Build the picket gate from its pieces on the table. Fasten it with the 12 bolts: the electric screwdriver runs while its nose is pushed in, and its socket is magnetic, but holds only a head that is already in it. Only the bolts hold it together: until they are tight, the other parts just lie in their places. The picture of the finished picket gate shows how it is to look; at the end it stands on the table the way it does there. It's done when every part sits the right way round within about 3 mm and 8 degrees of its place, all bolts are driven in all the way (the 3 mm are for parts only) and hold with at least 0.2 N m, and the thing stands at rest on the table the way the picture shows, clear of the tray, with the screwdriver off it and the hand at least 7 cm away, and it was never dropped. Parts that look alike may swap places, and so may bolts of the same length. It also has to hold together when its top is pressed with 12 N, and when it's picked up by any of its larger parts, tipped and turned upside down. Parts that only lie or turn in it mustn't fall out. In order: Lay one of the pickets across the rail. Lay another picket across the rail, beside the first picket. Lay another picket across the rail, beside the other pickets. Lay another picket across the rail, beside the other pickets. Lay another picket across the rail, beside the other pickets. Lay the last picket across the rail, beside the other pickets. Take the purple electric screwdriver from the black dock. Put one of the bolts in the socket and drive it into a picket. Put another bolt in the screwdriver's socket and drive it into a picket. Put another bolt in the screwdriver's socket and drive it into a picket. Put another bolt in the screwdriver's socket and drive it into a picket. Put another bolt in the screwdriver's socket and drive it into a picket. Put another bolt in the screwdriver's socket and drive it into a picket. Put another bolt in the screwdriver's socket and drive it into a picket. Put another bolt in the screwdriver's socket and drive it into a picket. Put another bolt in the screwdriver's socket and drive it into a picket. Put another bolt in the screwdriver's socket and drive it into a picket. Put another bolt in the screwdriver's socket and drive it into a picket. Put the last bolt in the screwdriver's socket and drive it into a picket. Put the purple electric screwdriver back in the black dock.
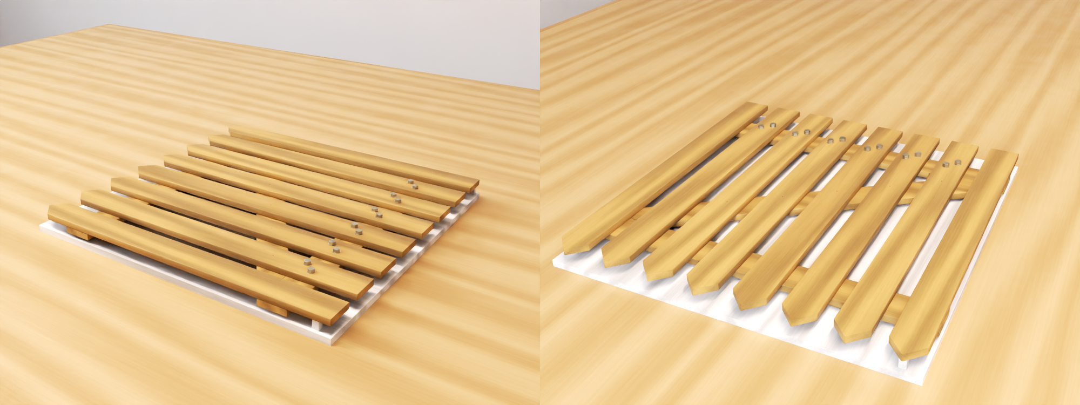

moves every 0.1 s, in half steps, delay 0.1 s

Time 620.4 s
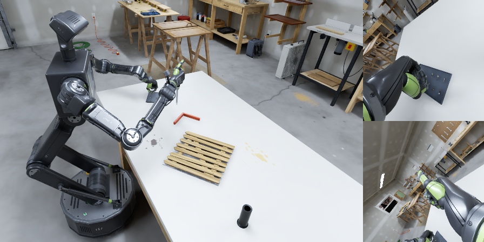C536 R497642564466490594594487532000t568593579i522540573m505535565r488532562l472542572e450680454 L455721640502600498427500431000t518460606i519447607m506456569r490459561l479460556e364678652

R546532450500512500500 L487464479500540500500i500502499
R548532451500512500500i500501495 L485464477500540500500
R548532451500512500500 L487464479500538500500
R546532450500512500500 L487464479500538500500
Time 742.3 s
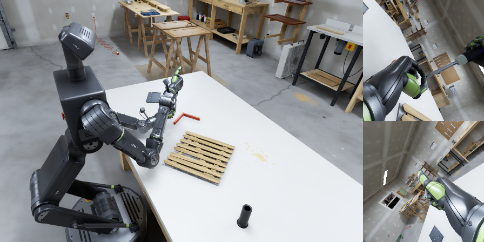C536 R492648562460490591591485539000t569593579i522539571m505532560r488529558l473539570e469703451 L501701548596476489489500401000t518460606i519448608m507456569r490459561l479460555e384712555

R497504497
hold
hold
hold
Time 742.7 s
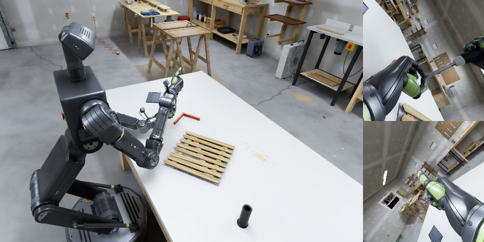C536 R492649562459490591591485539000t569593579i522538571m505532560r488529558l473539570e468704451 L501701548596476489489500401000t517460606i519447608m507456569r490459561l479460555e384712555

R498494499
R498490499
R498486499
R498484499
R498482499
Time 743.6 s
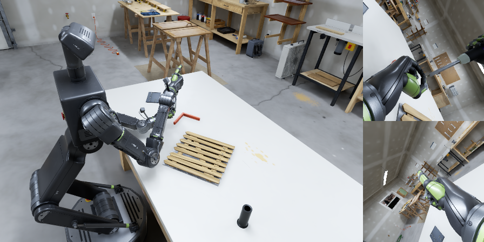C536 R492646562460490591591485539000t569593579i522538571m505532560r488529558l473539570e469703452 L501701548596476489489500401000t517460606i519448608m507456569r490459561l479460555e384712555

hold
hold
hold
hold
L498498499
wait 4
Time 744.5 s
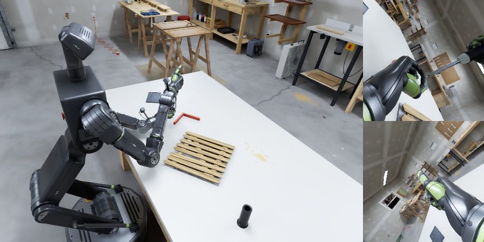C536 R492646562459490591591485539000t569593579i522538571m505532560r488529558l473539570e469703452 L501701548596475489489500401000t517459606i519448608m507456569r490459561l479460555e384712555

hold
hold
hold
hold
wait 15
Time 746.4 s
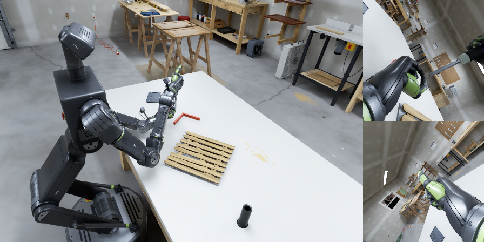C536 R492646562459490591591485539000t569593579i522538571m505532560r488529558l473539570e469703452 L501701548596476489489500401000t517459606i519448608m507456569r490459561l479460555e384712555

hold
hold
hold
hold
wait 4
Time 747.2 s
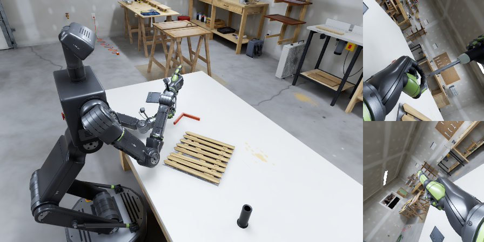C536 R492646562459490591591485539000t569593579i522538571m505532560r488529558l473539570e469703452 L501701548596476489489500401000t517459606i519448608m507456569r490459561l479460555e384712555

hold
hold
hold
hold
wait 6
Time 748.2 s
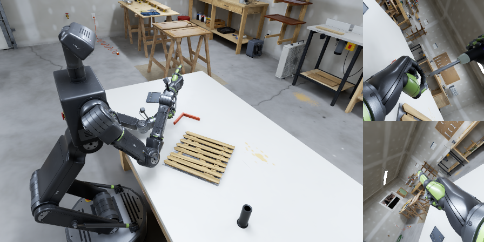C536 R492646562459490591591485539000t569593579i522538571m505532560r488529558l473539570e469703452 L501701548596476489489500401000t517459606i519448608m507456569r490459561l479460555e384712555

hold
hold
hold
hold
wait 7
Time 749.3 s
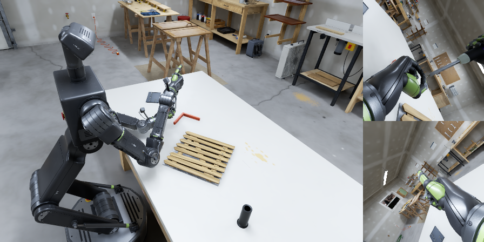C536 R492646562459490591591485539000t569593579i522538571m505532560r488529558l473539570e469703452 L501701548596476489489500401000t517459606i519448608m507456569r490459561l479460555e384712555

hold
R498494499 Lr500500501l500500501
R500488497e514492496 Lt500502500i500497500m500500502r500500502l500500502
R506484492497500500500e531484487 L497498503t500506500i499493500r500502503
R517484486493498502500e550472474 L497500510500504503500t500507500i499492500m500500502r500502503l500500502
R529490477488496505500 L494504529498508506500t500503500i499497500m499500502r500500502l500500502
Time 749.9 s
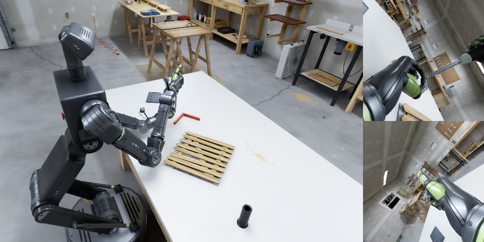C536 R493645561460490591591486539000t569593579i522538571m505532560r488529558l473539570e472701451 L501701549596475489489500401000t517461606i519445607m507456571r490459563l478460557e384712555

R538502469485494506500e560458449 L492510558497516510500m499500502r500499502l501501502e471474564
R545510464482494506500 L485514581496524515500m500500502
R549514462482494506500 L483516597497528516500m500500502
R548514464483496504500 L479520602499530517500
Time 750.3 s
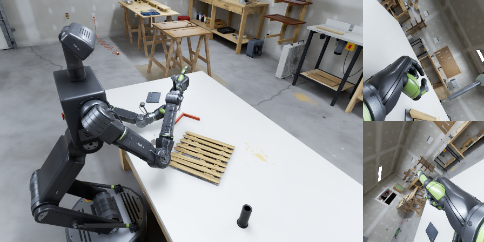C536 R502646555456498590590495544000t569593579i522538571m505532560r488529558l473539570e486691439 L499704562596484476475496403000t517464606i518442608m506457573r490460566l479461559e375704573

R548516464486498504500 L478520603504530517500
R548516464487498503500 L474522598507528516500e464434572
R549516462492500501500 L471522595512526517500
R547516461494502501500 L467522587515520520500
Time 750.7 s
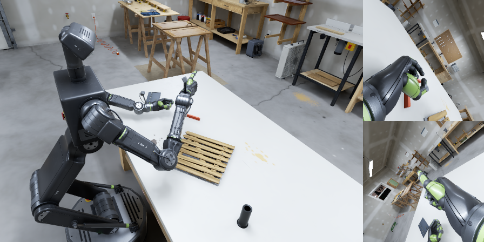C536 R511650548455504589589502545000t569593579i522538571m505532560r488529558l473539570e490686431 L494709580591494458458494409000t517464606i518442608m506457574r490460566l479461559e369694585

R546518460496504499500 L465522580517516524500
R546518460497504497500 L463522573518512528500
R547520461500506497500 L464518569522506531500
R543520463501506496500 L469514557521502528500
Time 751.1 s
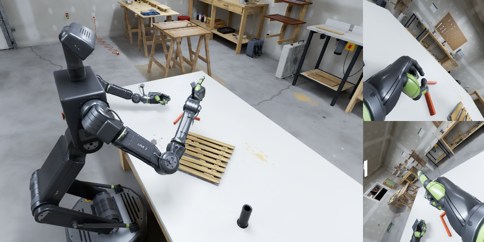C536 R522654541457507590590503543000t569593579i522538571m505532560r488529558l473539570e492683423 L487715598584515448448496415000t517464606i518442608m506457574r490460566l479461559e364680595

R537516468501506496500 L473510542517500524500
R531510471503506497500 L480506528513500519500e480512489
R531512471505506497500e494502482 L482506522513500519500
R535518467507508495500 L479508529515496525500
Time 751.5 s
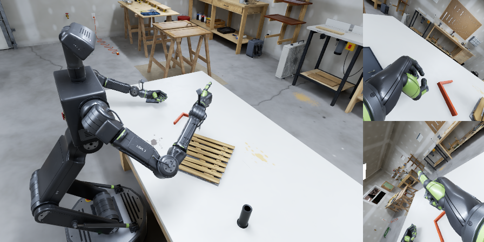C536 R531658534461506592592500539000t569593579i522538571m505532560r488529558l473539570e491684419 L481719608579537450447498415000t517464606i518442608m506457574r490460566l479461559e360676597

R540522460507508495500 L474510535517494530500
R541524459507508495500 L472510537519492531500
R543522460508508494500 L478508533519492531500
R545522461509508495500 L477510531517492532500
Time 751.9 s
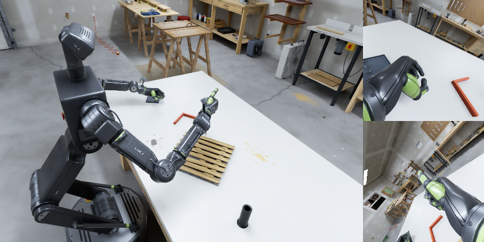C536 R539663527466502594594495534000t569593579i522538571m505532560r488529558l473539570e488686416 L475722616570558459451497413000t517464606i518442608m506457574r490460566l479461559e357682593

R545524461509506495500 L477508531517490532500
R543524460508506496500 L479506529516490534500
R543522460508506496500 L480508525516490534500
R543520460508506496500 L480508525516492534500
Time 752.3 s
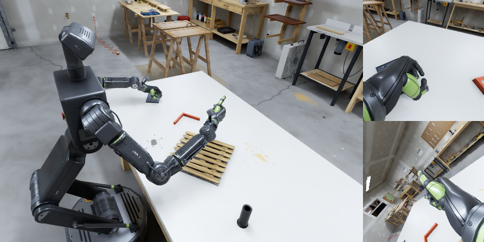C536 R551669518472496596595489528000t569593579i522538570m505532560r488529557l473539570e482694421 L469725624554580473459497409000t517464606i518442608m506457574r490460566l479461559e359682594

R539520462508504496500 L481510523516490534500
R534522468507504498500 L483508524515490533500
R526520475504502498500 L482510522515490533500
R515514484501502498500 L481510523513490534500
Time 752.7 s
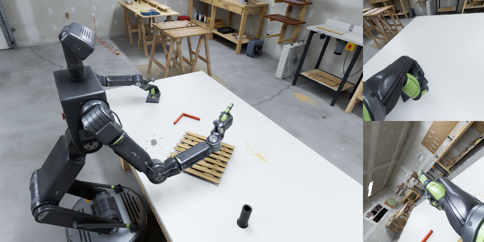C536 R559674511475490596596486524000t569593579i522538570m505532560r488529557l473539570e481696426 L465729630534593486466498406000t517464606i518442608m506457574r490460566l479461559e365681595

R506508492501502498500 L481510523513488534500
R500504497 L484510520513490531500
L486510517510492526500
R498498499 L491508511506494518500
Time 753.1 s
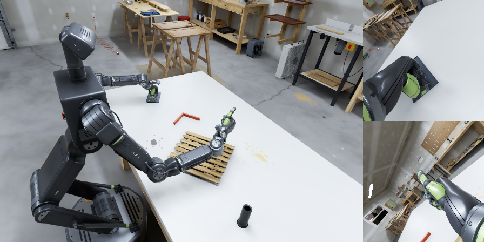C536 R561676509475489596596485523000t569593579i522538570m505532560r488529557l473539570e481696427 L460732635511599496474499404000t517464606i518442608m506457574r490460566l479461559e373682595

R498500499 L493506505504496511500
R497500497 L496504502
R497500497 L498504499
hold
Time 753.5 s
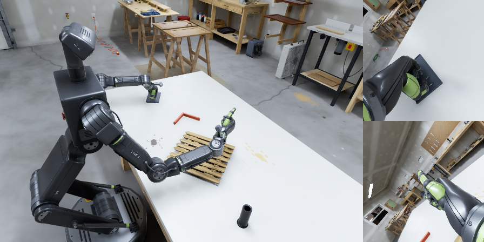C536 R561677509475489596596485523000t569593579i522538570m505532560r488529557l473539570e481697427 L459733637504600499476500403000t517464606i518442608m506457574r490460566l479461559e375682595

R498498499 L497502497
R498498499
L498500499
hold
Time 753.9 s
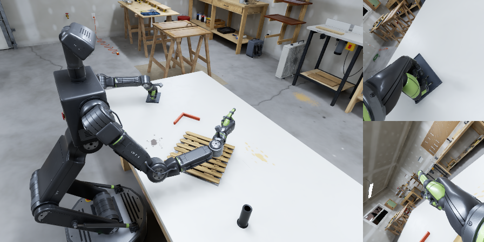C536 R561677509475489596596485523000t569593579i522538570m505532560r488529557l473539570e481697427 L459734637504600498476500403000t517464606i518442608m506457574r490460566l479461559e375682595

hold
hold
hold
hold
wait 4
